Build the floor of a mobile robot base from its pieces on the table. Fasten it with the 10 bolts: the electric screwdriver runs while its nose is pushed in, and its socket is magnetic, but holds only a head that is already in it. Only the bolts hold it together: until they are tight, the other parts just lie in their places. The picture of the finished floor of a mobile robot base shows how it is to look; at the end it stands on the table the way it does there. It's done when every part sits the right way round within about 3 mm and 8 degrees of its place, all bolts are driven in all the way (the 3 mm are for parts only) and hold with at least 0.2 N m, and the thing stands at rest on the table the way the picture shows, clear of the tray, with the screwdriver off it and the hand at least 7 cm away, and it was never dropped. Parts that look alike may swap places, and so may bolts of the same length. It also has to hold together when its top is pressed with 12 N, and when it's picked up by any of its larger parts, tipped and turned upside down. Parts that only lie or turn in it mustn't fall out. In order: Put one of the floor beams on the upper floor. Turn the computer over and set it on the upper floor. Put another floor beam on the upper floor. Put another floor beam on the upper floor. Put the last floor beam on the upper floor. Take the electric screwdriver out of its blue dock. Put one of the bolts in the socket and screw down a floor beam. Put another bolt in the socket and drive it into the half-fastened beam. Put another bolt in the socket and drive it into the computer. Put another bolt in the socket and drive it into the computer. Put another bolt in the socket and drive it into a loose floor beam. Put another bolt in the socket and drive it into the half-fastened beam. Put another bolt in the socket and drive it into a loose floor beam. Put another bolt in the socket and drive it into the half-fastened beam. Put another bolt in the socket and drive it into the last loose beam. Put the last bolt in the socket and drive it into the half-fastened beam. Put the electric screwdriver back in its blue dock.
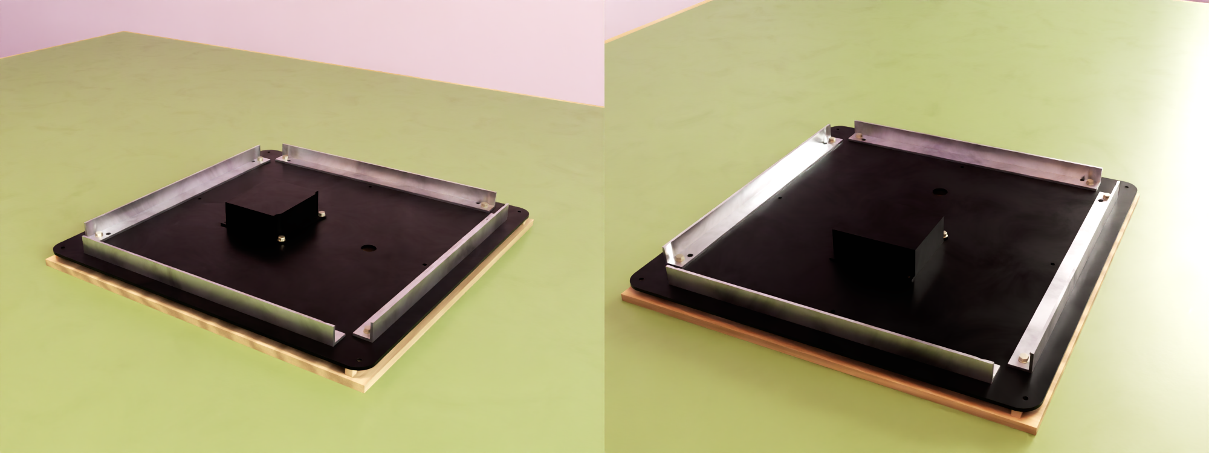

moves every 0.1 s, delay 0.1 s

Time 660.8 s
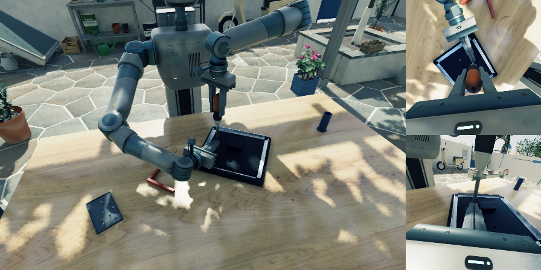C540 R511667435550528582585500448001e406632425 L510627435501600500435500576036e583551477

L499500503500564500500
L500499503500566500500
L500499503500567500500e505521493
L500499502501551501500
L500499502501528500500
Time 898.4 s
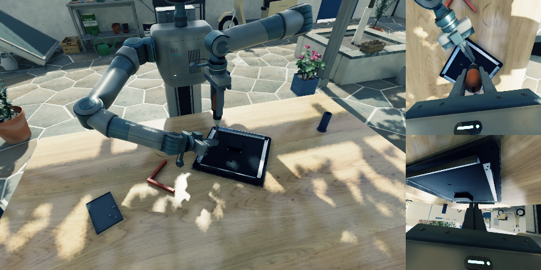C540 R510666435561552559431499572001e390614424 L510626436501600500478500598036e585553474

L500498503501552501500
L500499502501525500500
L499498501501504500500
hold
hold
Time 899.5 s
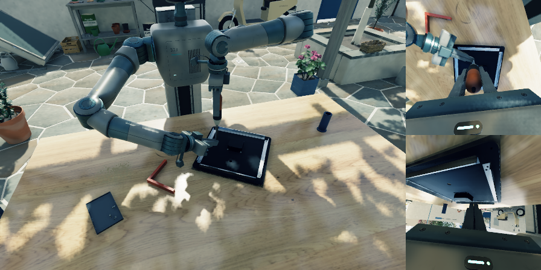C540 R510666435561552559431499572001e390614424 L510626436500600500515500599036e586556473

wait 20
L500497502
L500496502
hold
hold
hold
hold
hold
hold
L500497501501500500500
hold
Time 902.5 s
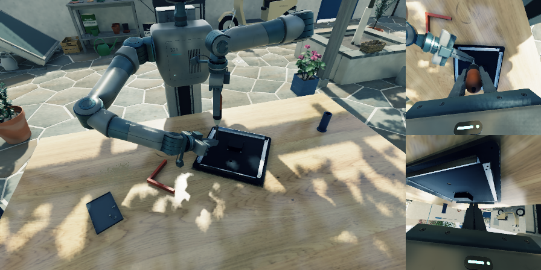C540 R510666435561552560431499572001e390614424 L510626436500600500515500599036e586556473

hold
hold
hold
hold
hold
hold
hold
hold
hold
L500498502
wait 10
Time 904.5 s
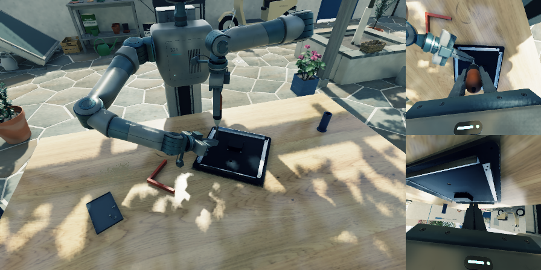C540 R510666435561552559431499572001e390614424 L510626436500600500515500599036e586556473

hold
hold
hold
hold
hold
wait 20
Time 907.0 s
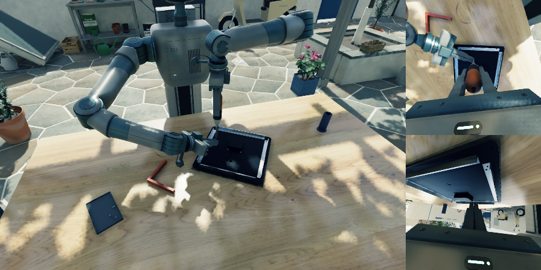C540 R510666435561552559431499572001e390614424 L510626436500600500515500599036e586556473

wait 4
R500499501500500500515
R500500501500500500508
hold
R498500500
R496500498
R489501492499500500500
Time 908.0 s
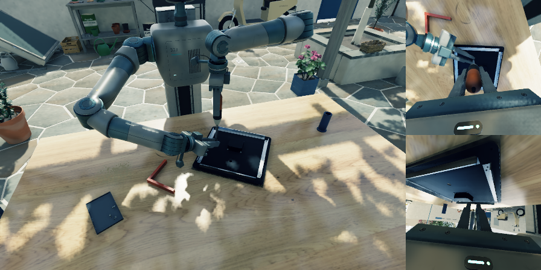C540 R510667435561552560431499572008e390614424 L510626436500600501515499599036e586556473

R480503486498499501503
R469504478496497504500 L500498504
R457505471493495507500 L500499508
R447504466490493510500 L501501517
R439503465488492512500 L501502527
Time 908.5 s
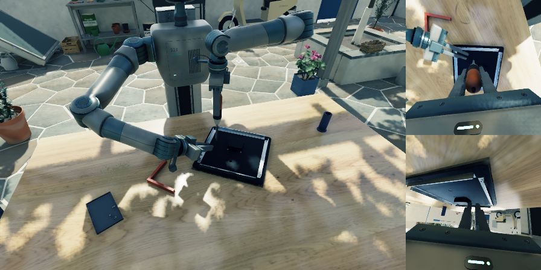C540 R499668427557558559428500570011e385611425 L510626437500600501515499599036e587556474

R434501463486491513500 L501505541e511496510
R431501461484490514500 L502507552
R429502460483489514500 L502509560
R431502460483489513500 L502509563
R431502459483489513500 L501511559500500500500
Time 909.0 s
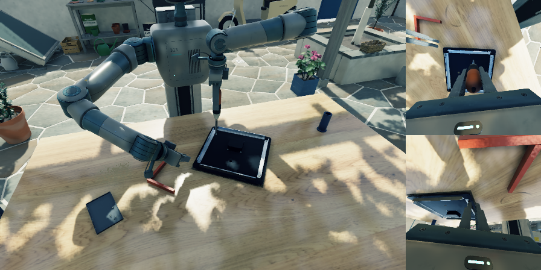C540 R469670409536579549419500559011e377600426 L510630458500600500515500599036e592554478

R433501458482489513500 L501513551e505499505
R432501456481489512500 L500516539
R432502456481489512500 L500517528
R432502456481489511500e484483507 L499517517
R433502456480489511500 L499516509
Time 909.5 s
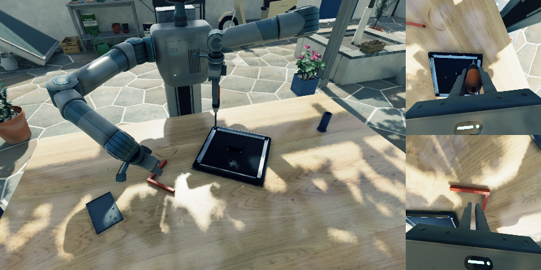C540 R444671392518593533412500547011e370592428 L510636472500600499515501599036e593555479

R435500457480489510500 L500513504
R436500459480490509500 L500509503
R442503463482491508500 L500505502
R450508468484492506500
R464514476488494505500
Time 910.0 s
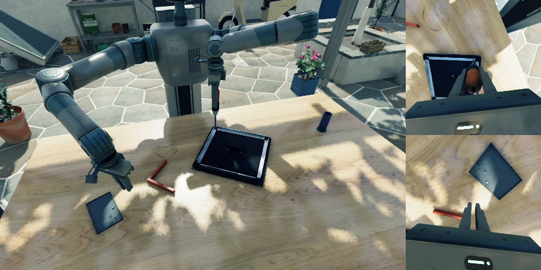C540 R418672375503600509406500534011e361589433 L509641474500600500515500599036e592557477

R477518485492496503500 L500498501
R489518493
R496515498
R499509500
hold
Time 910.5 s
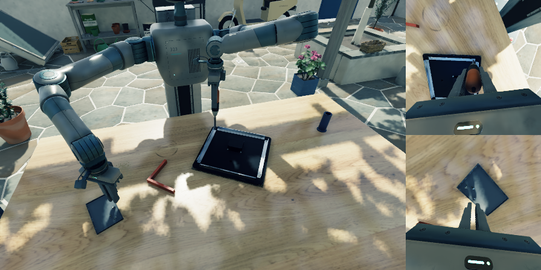C540 R411679369500600501404500530011e359592434 L509641474500600500515500599036e592557477

hold
hold
hold
hold
hold
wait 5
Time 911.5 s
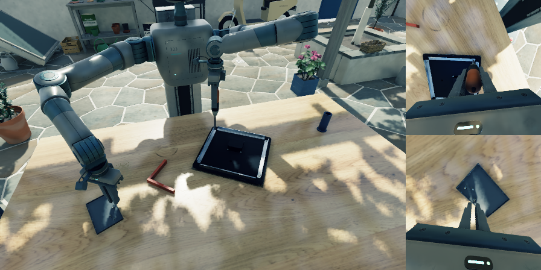C540 R411680369500600500404500530011e359592434 L509641474500600500515500599036e592557477

hold
hold
hold
hold
hold
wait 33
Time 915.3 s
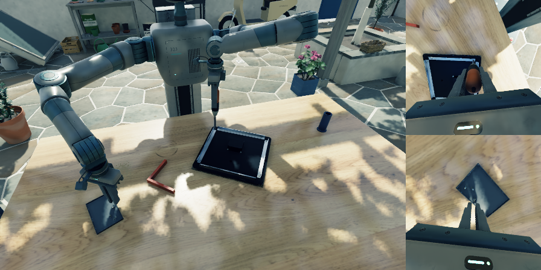C540 R411680369500600500404500530011e359592434 L509641474500600500515500599036e592557477

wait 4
R500499499 L500500502
R499500496 L499501503
R497502491 L499501503
R496504487 L499500502
R495505485 L499500502
R495505487 L500501502
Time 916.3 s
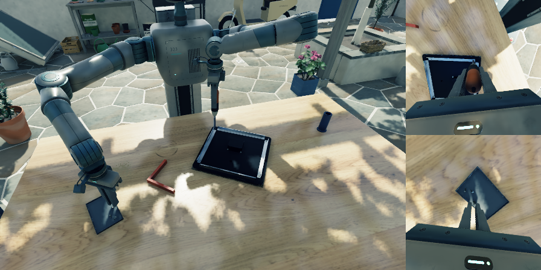C540 R410681366500600501404500530011e361593433 L509642474500600500515500599036e592558476

R497506491 L500501502
R499506495 L501501502
R500505499 L500501501
R500503500
hold
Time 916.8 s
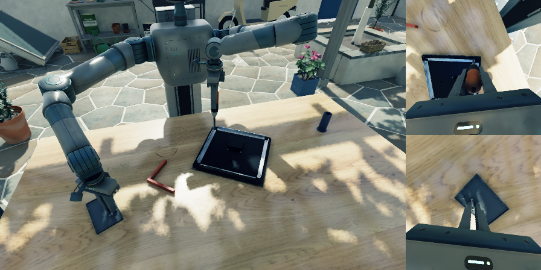C540 R408684362500600501404500530011e363595432 L509643474500600500515500599036e591559476

hold
R500499501499499500503
hold
R500498501500500500495
hold
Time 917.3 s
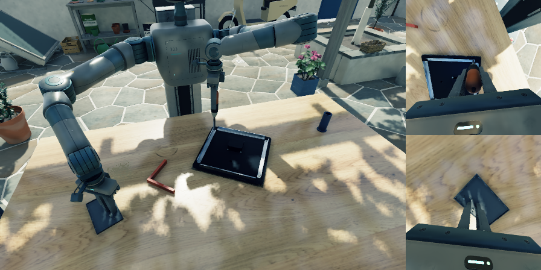C540 R408685362500600500404500529013e363595432 L509643474500600500515500599036e591559476

hold
hold
hold
hold
R500499502499500500492
hold
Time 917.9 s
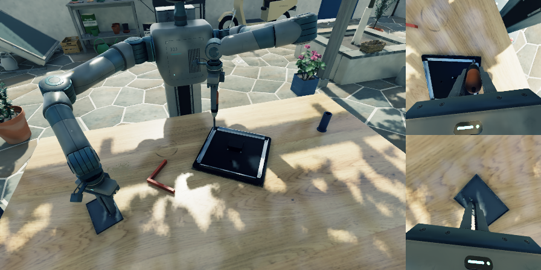C540 R408685362500600500404500529006e363595432 L509643474500600500515500599036e591559476

hold
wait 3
R499499501
R497499501
R493498502
R490498502
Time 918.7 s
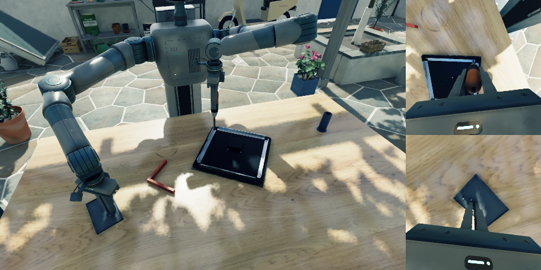C540 R408685362500600500404500529006e362595432 L509643474500600500515500599036e591559476

R489499502
R489499501
R489499502
R490499502
R492499502
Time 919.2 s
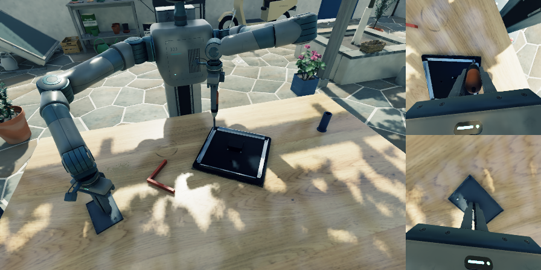C540 R403685363500600500404500529006e359595434 L509643474500600500515500599036e591559476

hold
R498499501500500501514
R500499501500500501503
hold
hold
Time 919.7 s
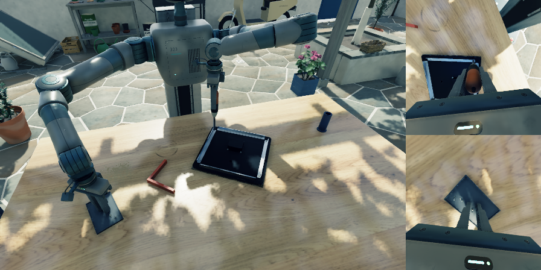C540 R401685363500600500404500529008e359595434 L509643474500600500515500599036e591559476

hold
R500497501
R501495501
R501492503501500500500
R502489506502500499500e503494498
R504486511504500498500 Le500500502
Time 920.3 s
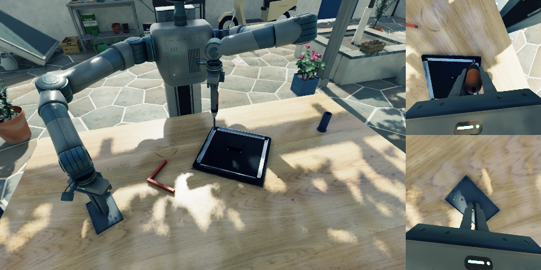C540 R401683363500600500404500529008e359594434 L509643474500600500515500599036e591559476

R506485517507500498500e502493499
R507487519507500498500
R506488517507500498500
R504491512
hold
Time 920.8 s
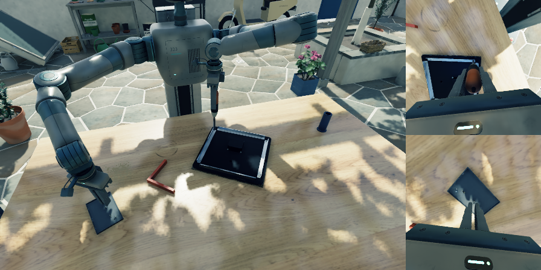C540 R403679369502600508404500529008e358592434 L509643474500600500515500599036e591558476

hold
hold
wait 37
R501499501 L501500502
R501502501502499500500 L501504502
R500505500503499499503 L501507502
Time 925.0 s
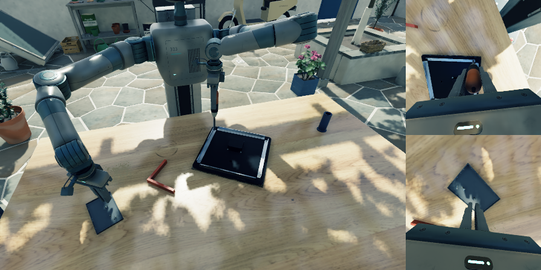C540 R403678369503599510404500529008e359592434 L509643474500600500515500599036e591558476

R500510500506499498500 L500507502
R500513500506499498500
R500513500505499498500 L501504502
R500511500503500499500
R500507501 L501503501
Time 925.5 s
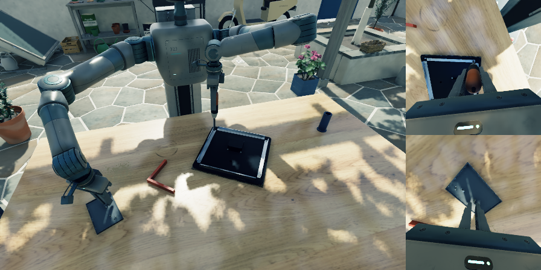C540 R403683369505598517404500528011e363596432 L509645474501600500515500599036e591559475

R500504501
L501503502
hold
R500500501 L501503502
hold
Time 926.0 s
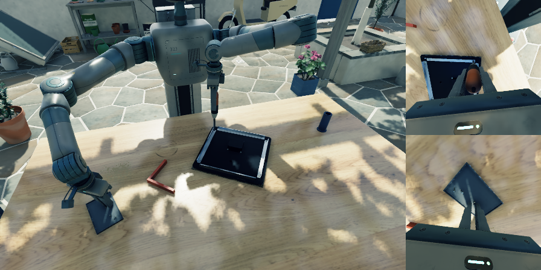C540 R403684369505598518404500528011e364597431 L509645474500600499515500599036e591560475

L501504501
hold
hold
hold
hold
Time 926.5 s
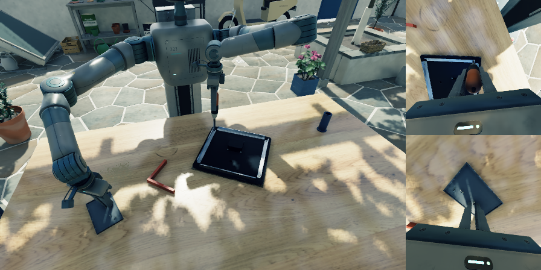C540 R403684369505598518404500528011e364597431 L509645474500600500515500599036e591560475

hold
hold
hold
hold
hold
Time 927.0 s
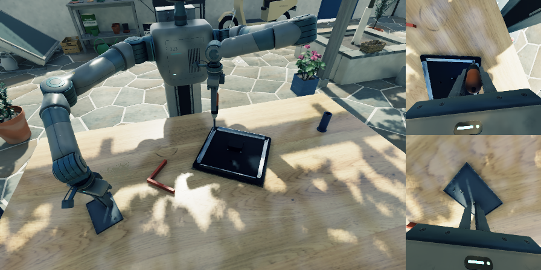C540 R403684369505598518404500528011e364597431 L509646474500600500515500599036e591560475

hold
hold
hold
hold
hold
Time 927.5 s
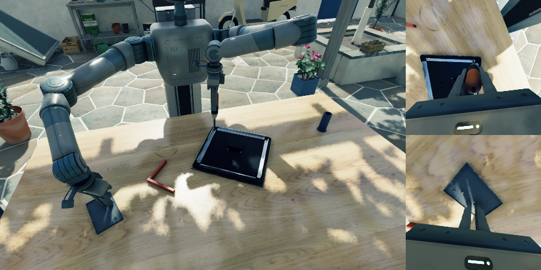C540 R403684369505598518404500528011e364597431 L509646474500600500515500599036e591560475

hold
hold
hold
hold
hold
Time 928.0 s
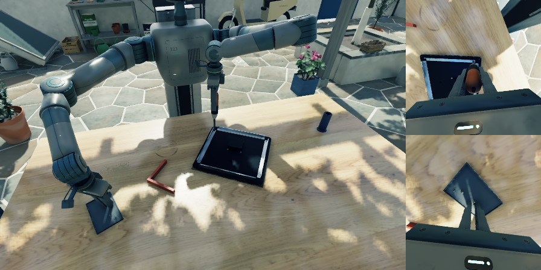C540 R403684369505598518404500528011e364597431 L509646474500600500514500599036e591560475

hold
hold
hold
hold
hold
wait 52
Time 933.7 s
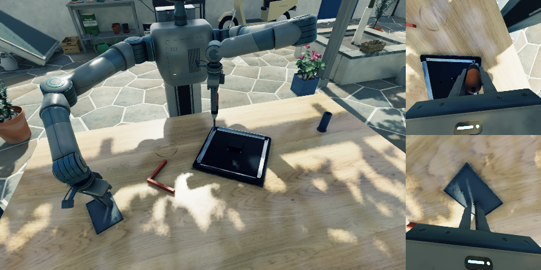C540 R403684369505598518404500528011e364597431 L509646474500600500515500599036e591560475

hold
hold
hold
hold
hold
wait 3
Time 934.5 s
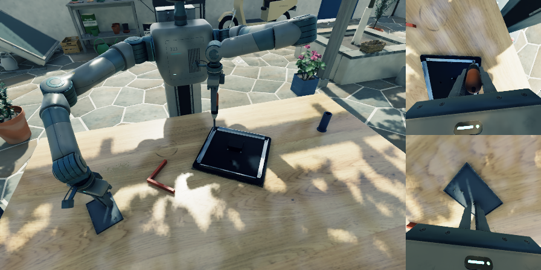C540 R403684369505598518404500528011e364597431 L509646474500600500515500599036e591560475

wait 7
R500500501500500500489
hold
hold
hold
hold
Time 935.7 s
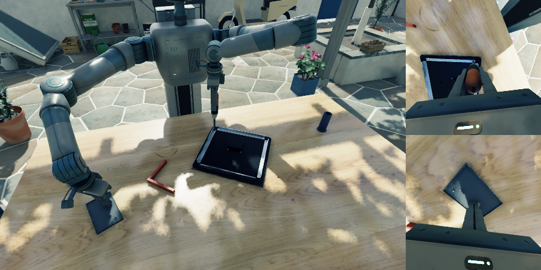C540 R403684369505598518404500528002e364597431 L509646474500600500515500599036e591560475

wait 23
R501499502
R501497502
R501494501 L501500502
R501486501 L501497502
R502479501500499500500 L501492502
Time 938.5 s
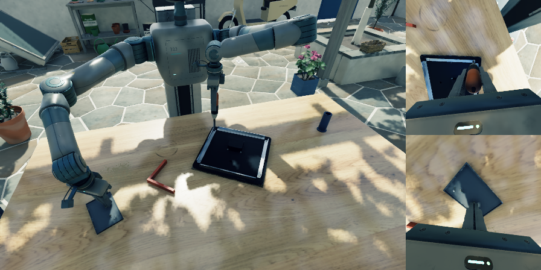C540 R403683369505598518404500528002e363596432 L509645474500600500515500599036e591560475

R504474503499497501500 L501485502
R507473505497495501500 L501477501
R513478509495491502500 L501468500500499500500
R519484512493487502500 L501466498500497500500e501479511
R525491515491483502500 L500468495500495500500
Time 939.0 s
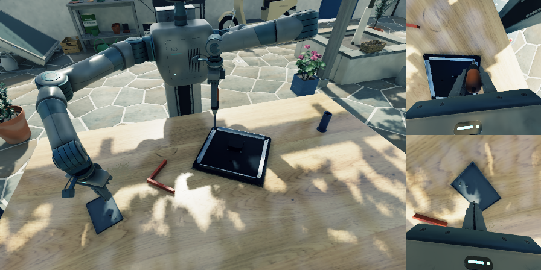C540 R406674371502599514402500520002e361591433 L509637474500600500514500599036e592554478

R529495516489481501500 L500474492500494500500
R531497517488479500500 L500480490500492500500
R533498517487478499500 L500483489500491500500
R533498517487478499500 L501486488499490500500
R534498518487479498500 L501487488499490500500
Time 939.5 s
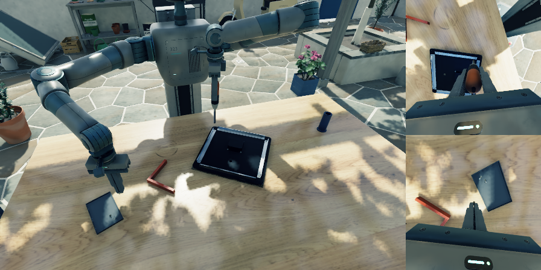C540 R419673377500600497400500491002e356588435 L509628470500600501503499600036e592549481

R534498518488479497500e495498503 L501489488499490500500
R535498518488478496500 L501490488500490500500
R535498518488478496500 L501491488500490499500
R536498519488478495500 L501491488500490499500
R536497518489479494500 L501490488499490500500
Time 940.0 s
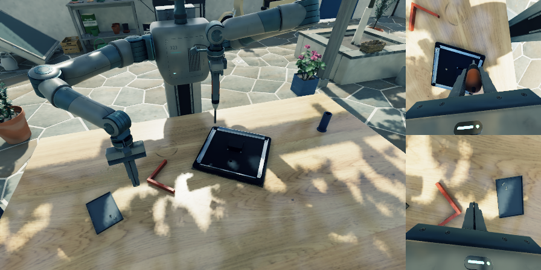C540 R432673384508598480408500461002e354588437 L509625464501600501489500599036e591547481

R537496518489479494500 L500490488499490500500
R537496519489479493500e497505502 L500491488499490500500
R537496520489478492500 L500491488500490500500
R536497521490478491500 L500492488500490500500
R536498522491478491500 L500492488500490500500e496498502
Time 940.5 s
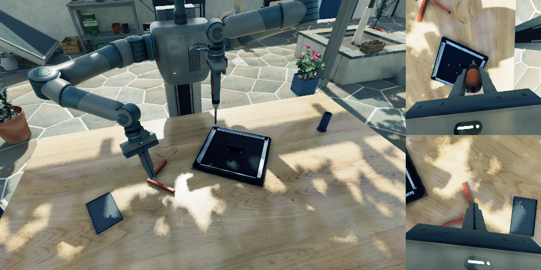C540 R447672392525592470424500435002e352590438 L509622459501600500475500597036e590545481

R536497522491478491500e497509502 L500493487499490500500
R537497522492478490500 L500493487499490500500
R537495522492478489500 L501492488499490500500
R537495523493479489500 L502493488500490500500
R537496523493479488500 L502493488500490500500
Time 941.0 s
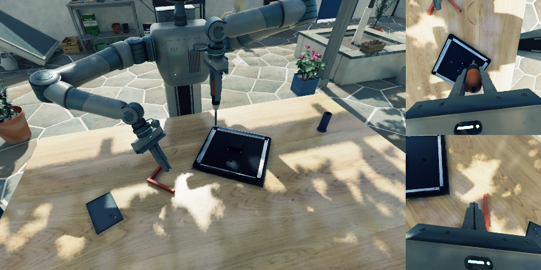C540 R462671400546584471448500415002e350595439 L509619453501600500461500592036e589544481

R537497523494478488500e503508498 L501493488500490500500
R537497523495478488500 L500494488500490500500e495497498
R537496524496478488500 L500495488499490500500
R537495525497478487500 L500495488499490500500
R536497526497478487500 L501496488499490500500
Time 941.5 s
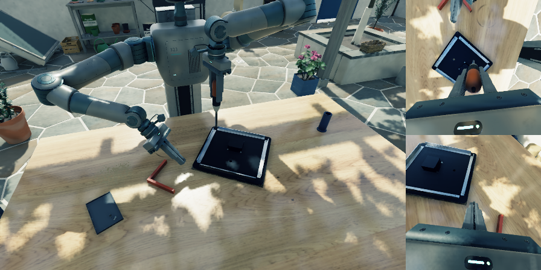C540 R477670410567573484476500403002e352597438 L509618448501600500448500586036e587543481

R535497526498479487500 L501497488500490500500
R535496525498479487500 L501497487500490500500
R535495525499479487500 L500497488500490500500
R535495525500479487500 L500497488500490500500
R535495527501478486500 L500498488500490500500
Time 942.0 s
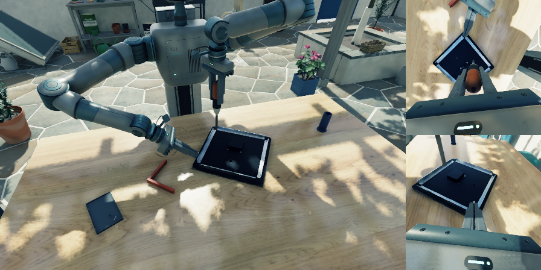C540 R491669420580560506507500400002e358603435 L510617442501600501436500577036e585542480

R534495528502478486500 L501499488499490500500
R534495528503478486500 L501500489499490500500
R533494528503479486500 L501500489499490500500
R531494526503481488500 L502503492500492500500
R526495522503483489500 L502507494500493500500
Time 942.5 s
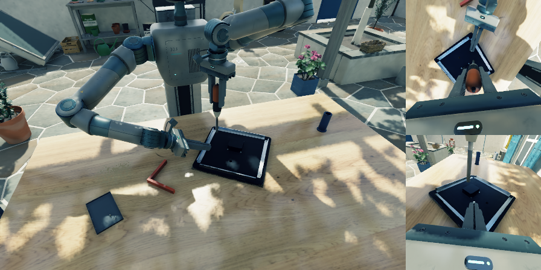C540 R504668431584544533536501407002e368624434 L510618437501600500426500568036e583543478

R519496517503487492500 L503510498
R513497512502491495500 L503511501500497500500
L503510503e502504498
R503498504500498499500 L502508503
L501504503
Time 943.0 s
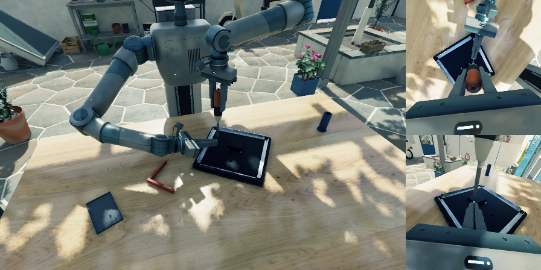C540 R510667435582536545548500412002e375631434 L511623436501600501423500564036e584544478

hold
hold
R501499501
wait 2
R500499501
hold
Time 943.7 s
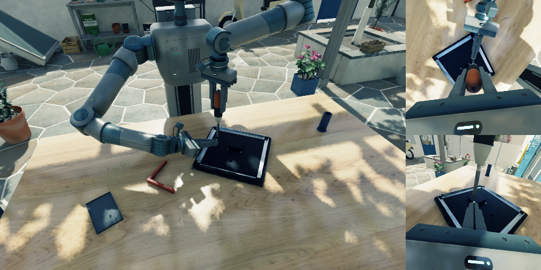C540 R510667435582536545548500412002e376631434 L511624437501600501423500564036e584544477

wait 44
L499499499
L496502496
L495503495
L496504497
R500498501 L498503499
L500502501
